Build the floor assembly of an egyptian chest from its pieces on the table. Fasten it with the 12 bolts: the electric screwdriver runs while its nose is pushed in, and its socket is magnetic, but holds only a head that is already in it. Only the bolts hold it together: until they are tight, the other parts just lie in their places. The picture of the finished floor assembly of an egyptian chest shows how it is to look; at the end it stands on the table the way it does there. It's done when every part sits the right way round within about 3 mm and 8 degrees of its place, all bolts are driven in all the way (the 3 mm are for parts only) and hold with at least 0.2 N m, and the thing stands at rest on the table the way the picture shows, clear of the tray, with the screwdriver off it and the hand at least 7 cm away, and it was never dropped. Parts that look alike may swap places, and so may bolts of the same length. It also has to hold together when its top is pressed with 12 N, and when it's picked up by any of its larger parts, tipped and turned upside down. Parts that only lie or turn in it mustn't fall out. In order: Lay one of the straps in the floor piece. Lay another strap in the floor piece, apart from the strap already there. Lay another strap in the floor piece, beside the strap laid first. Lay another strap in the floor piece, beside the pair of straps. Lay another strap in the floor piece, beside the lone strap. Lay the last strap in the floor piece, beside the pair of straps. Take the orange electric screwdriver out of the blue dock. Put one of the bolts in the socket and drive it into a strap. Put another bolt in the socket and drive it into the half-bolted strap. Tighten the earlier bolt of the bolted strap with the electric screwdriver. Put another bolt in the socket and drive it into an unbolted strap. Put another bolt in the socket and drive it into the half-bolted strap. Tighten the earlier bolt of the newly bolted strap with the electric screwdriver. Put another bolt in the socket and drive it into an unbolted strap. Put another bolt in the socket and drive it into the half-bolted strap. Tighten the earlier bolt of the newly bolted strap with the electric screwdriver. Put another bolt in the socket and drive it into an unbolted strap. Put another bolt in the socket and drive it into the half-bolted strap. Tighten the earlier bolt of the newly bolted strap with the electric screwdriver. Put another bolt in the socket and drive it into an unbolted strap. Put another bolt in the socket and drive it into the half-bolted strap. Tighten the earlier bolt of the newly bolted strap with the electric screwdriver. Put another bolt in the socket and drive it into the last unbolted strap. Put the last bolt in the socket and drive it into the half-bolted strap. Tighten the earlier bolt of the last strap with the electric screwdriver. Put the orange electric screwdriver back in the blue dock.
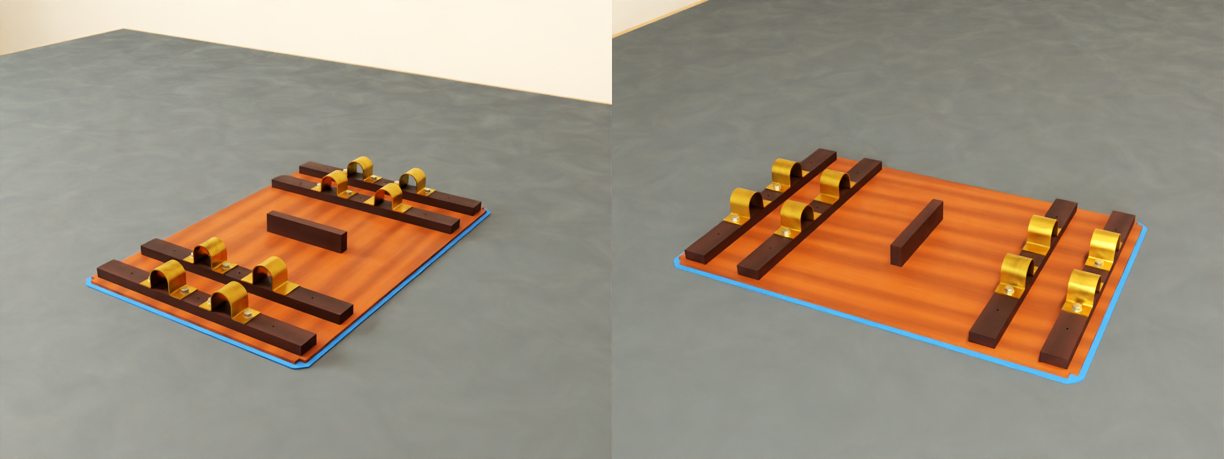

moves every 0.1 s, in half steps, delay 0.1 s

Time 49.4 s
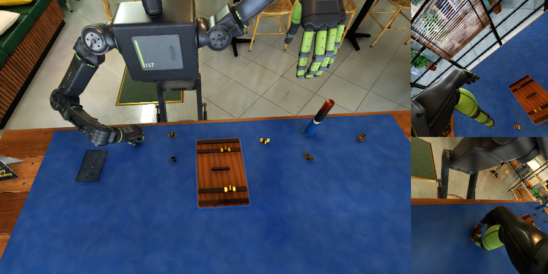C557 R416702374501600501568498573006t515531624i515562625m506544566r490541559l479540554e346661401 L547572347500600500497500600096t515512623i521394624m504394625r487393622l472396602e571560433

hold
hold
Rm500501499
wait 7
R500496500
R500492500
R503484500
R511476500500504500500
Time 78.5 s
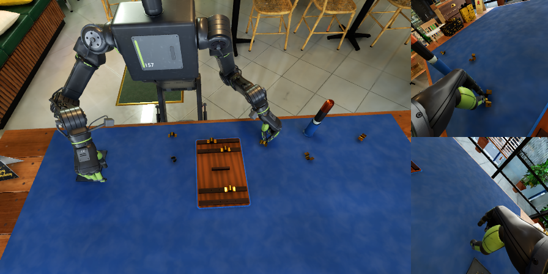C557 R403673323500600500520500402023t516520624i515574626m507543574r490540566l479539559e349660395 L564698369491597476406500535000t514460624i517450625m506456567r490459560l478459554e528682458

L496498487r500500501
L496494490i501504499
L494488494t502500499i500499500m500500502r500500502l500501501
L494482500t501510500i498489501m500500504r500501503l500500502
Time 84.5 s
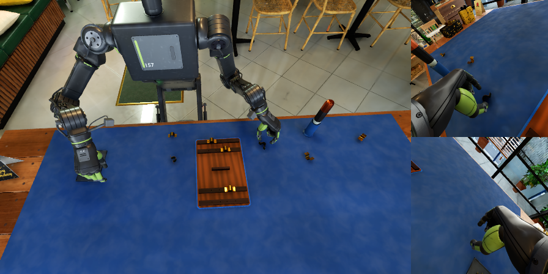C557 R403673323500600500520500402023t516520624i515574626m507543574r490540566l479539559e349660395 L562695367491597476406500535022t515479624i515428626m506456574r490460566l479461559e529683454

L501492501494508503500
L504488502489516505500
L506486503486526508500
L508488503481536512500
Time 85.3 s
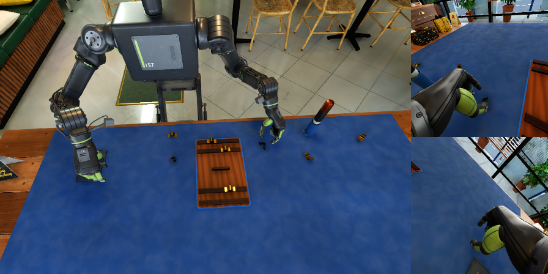C557 R403673323500600500520500402023t516520624i515574626m507543574r490540566l479539559e349660395 L563692367467588466426499567022t515479624i515428626m506456574r490460566l479461559e537675468

L513514499483536519500
L507514499487528515500
L504510499491518511500
L501506499494510506500
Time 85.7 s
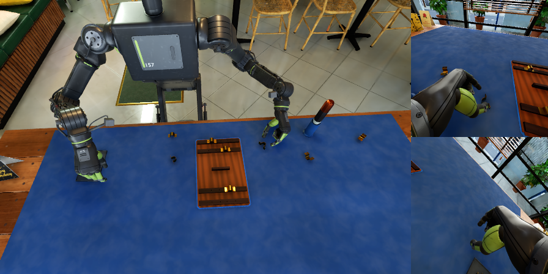C557 R403673323500600500520500402023t516520624i515574626m507543574r490540566l479539559e349660395 L565695367444576467448499586022t515479624i515428626m506456574r490460566l479461559e546670470

hold
hold
hold
hold
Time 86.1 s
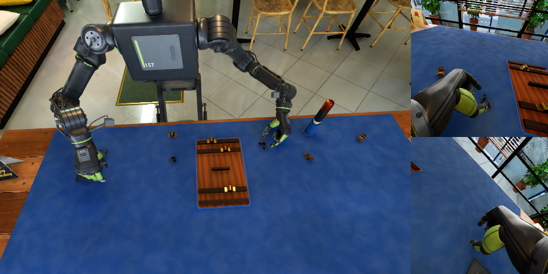C557 R403673323500600500520500402023t516520624i515574626m507543574r490540566l479539559e349660395 L565695367442575467451500587022t515479624i515428626m506456574r490460566l479461559e546670469

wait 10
L497502500
L496508501501498501500
L493516504501496501500
L490522504501494501500
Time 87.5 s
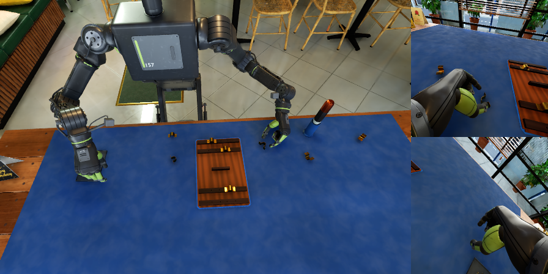C557 R403673323500600500520500402023t516520624i515574626m507543574r490540566l479539559e349660395 L564697367442575467450499586022t515479624i515428626m506456574r490460566l479461559e544670470

L490522501
L492520500500498500500
L493514498
L496510498
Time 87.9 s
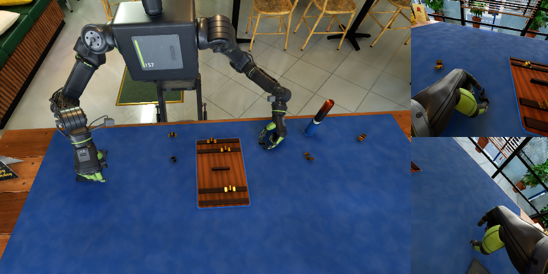C557 R403673323500600500520500402023t516520624i515574626m507543574r490540566l479539559e349660395 L563702367443574466448499585022t515479624i515428626m506456574r490460566l479461559e542671470

hold
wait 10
Lt500499500i500502500
Lt500490500i500506500
hold
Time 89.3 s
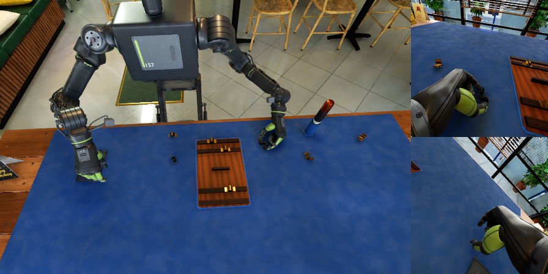C557 R403673323500600500520500402023t516520624i515574626m507543574r490540566l479539559e349660395 L562703367443575466448499585020t515478624i515429626m506456574r490460566l479461559e541672470

Lt500496500i500506500
Lt500497500i500505500
Li500505499r500500499
Lt501494499i501507498m500500497r500500497l500500498
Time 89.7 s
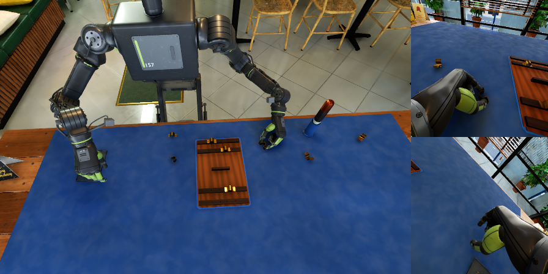C557 R403673323500600500520500402023t516520624i515574626m507543574r490540566l479539559e349660395 L562702367443575466448499585010t515471624i515435626m506456574r490460566l479461559e541672470

Lt501494498i501507498
Li501505499m500500497r500500497l500500497
Lt500494499m500500497r500500497
Lm500500497l500500498
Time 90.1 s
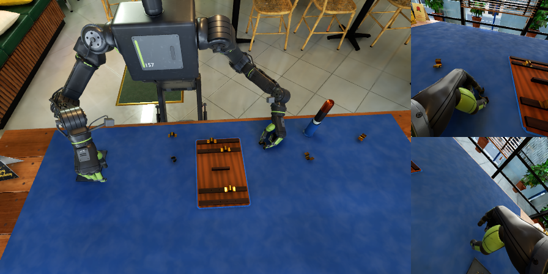C557 R403673323500600500520500402023t516520624i515574626m507543574r490540566l479539559e349660395 L562703367443575466448499585007t515469624i516438625m506456571r490460563l479461557e541672470

Lm500500497r500500497l500499498
Lm500500497l500499498
Li501506498m500500497r499499498l500499498
hold
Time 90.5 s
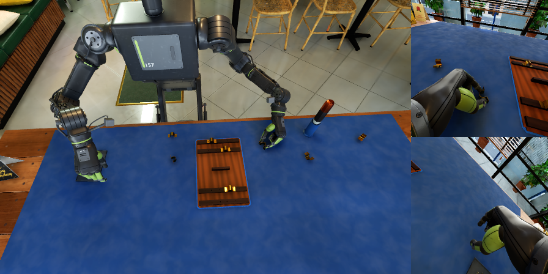C557 R403673323500600500520500402023t516520624i515574626m507543574r490540566l479539559e349660395 L562703367443575466448499585006t515468624i516438625m506456567r491460560l479460554e541672470

Lr500499499
Li500505499r500499499
hold
hold
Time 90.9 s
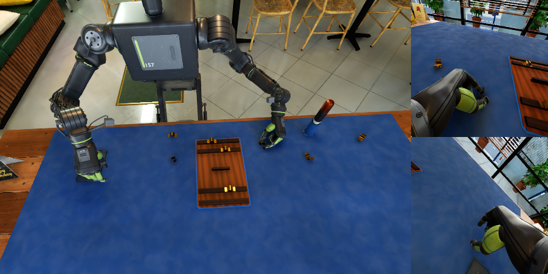C557 R403673323500600500520500402023t516520624i515574626m507543574r490540566l479539559e349660395 L562702367443575466448499585006t515468624i516438625m506456565r490459558l478459553e541672470

Lt501495498
hold
hold
hold
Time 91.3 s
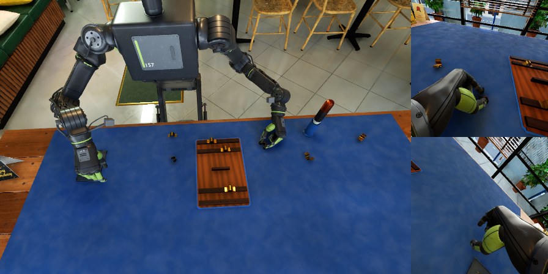C557 R403673323500600500520500402023t516520624i515574626m507543574r490540566l479539559e349660395 L562703367443575466448499585006t515468624i515438625m506456565r490458558l478459553e541672470

hold
Li501506498
hold
hold
L499496499
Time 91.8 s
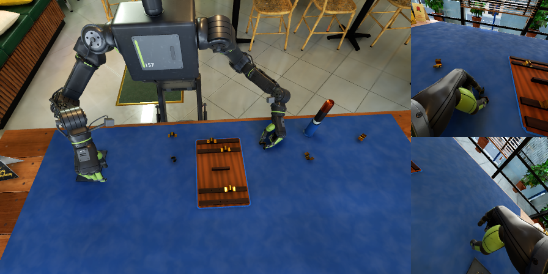C557 R403673323500600500520500402023t516520624i515574626m507543574r490540566l479539559e349660395 L562703367443575466448499585006t515468624i515438625m506456565r490458558l478459553e541672470

L499490499
L497482497500504500500
L496474496501510499500
L490470490501518499500
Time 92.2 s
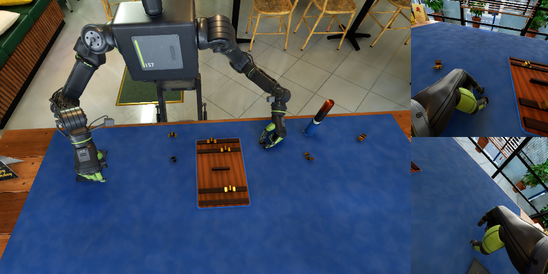C557 R403673323500600500520500402023t516520624i515574626m507543574r490540566l479539559e349660395 L562700367442575467450499586006t515468624i515438625m506456565r490458558l478459553e543671469

L485470484500528497500
L482476478500536497500
L478478474501544499500
L477480473500548497500
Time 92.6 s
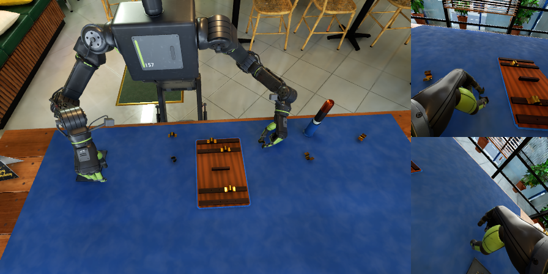C557 R403673323500600500520500402023t516520624i515574626m507543574r490540566l479539559e349660395 L559695364438576479466499594006t515468624i515438625m506456565r490458558l478459553e551669465

L474482472499548496500
L471482472500548494500
L470484471499548493500
L468486469497548491500
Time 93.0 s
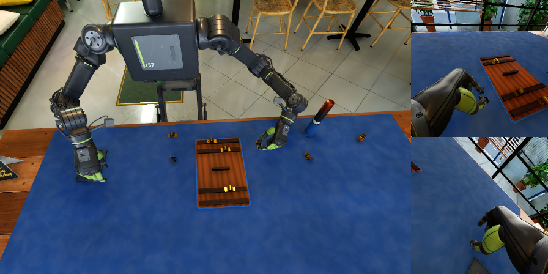C557 R403673323500600500520500402023t516520624i515574626m507543574r490540566l479539559e349660395 L554692359437578502502499600006t515468624i515438625m506456565r490458558l478459553e563665452

L467486471497546491500
L465486469496546490500
L467490471495546489500
L465490472493544487500
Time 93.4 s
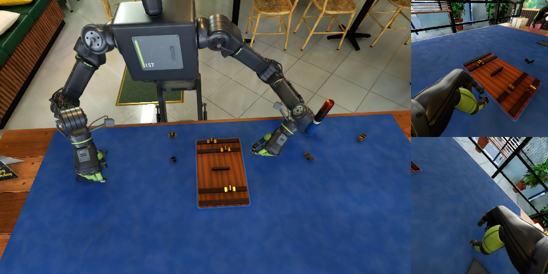C557 R403673323500600500520500402023t516520624i515574626m507543574r490540566l479539559e349660395 L546689352449583523541500591006t515468624i516438625m506456565r490458558l478459553e571660433

L463488472489544486500
L461490471486544486500
L460492469485544484500
L458492468482540484500
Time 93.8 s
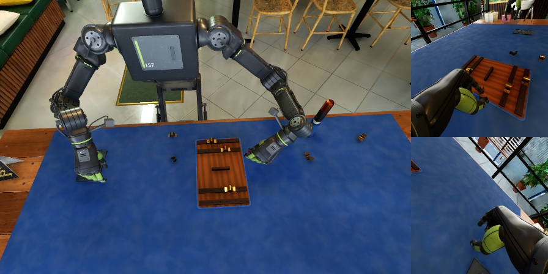C557 R403673323500600500520500402023t516520624i515574626m507543574r490540566l479539559e349660395 L539688346468589531569501572006t515468624i516438625m506456565r490458558l478459553e570658418

L458492471479538484500
L458492473478538485500
L457494472472536485500
L458496471468534486500
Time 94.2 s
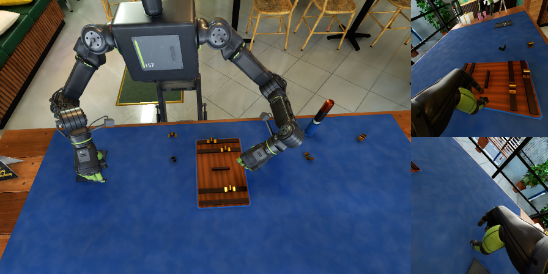C557 R403673323500600500520500402023t516520624i515574626m507543574r490540566l479539559e349660395 L532687340485596525586500551006t515468624i516438625m506456565r490458558l478459553e568658409

L457498472466532488500
L457498475464528488500
L457500475461526488500
L458502476461522491500
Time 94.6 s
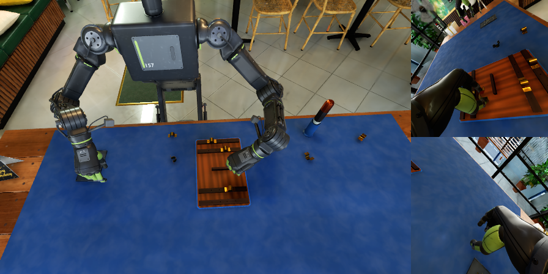C557 R403674323500600500520500402023t516520624i515574626m507543574r490540566l479539559e349660395 L522687331500600498596501527006t515468624i516438625m506456565r490458558l478459553e563660404

L461504476458520493500
L462508478455516493500
L462510478453514495500
L464514476453512495500
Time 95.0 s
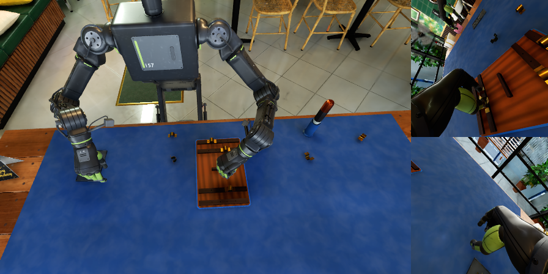C557 R403674323500600500520500402023t516520624i515574626m507543574r490540566l479539559e349660395 L514689324503594466599501513006t515468624i516438625m506456565r490458558l478459553e561665407

L467516477453510495500
L468520481455508496500
L472522482458504499500
L478522485466504499500
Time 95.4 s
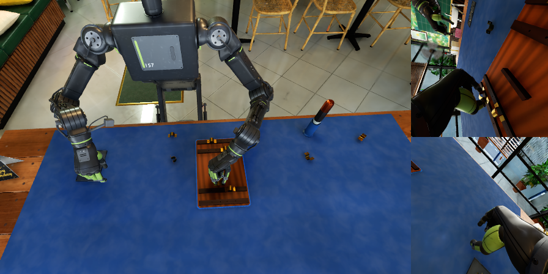C557 R403674323500600500520500402023t516520624i515574626m507543574r490540566l479539559e349660395 L507692319503580440600501506006t515468624i516438625m506456565r490458558l478459553e558669413

L483522491475502499500e478522524
L490518496486502500500
L496512498494500500500
L499504501
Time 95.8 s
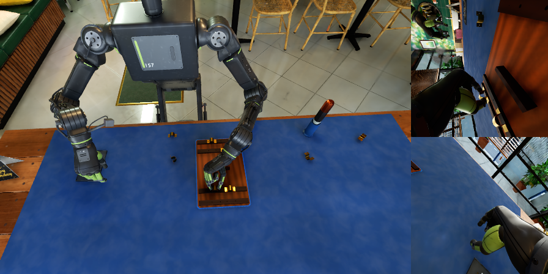C557 R403674323500600500520500402023t516520624i515574626m507543574r490540566l479539559e349660395 L504697315502567425600501504006t515468624i516438625m506456565r490458558l478459553e554674418

L500502503
hold
hold
R500498503
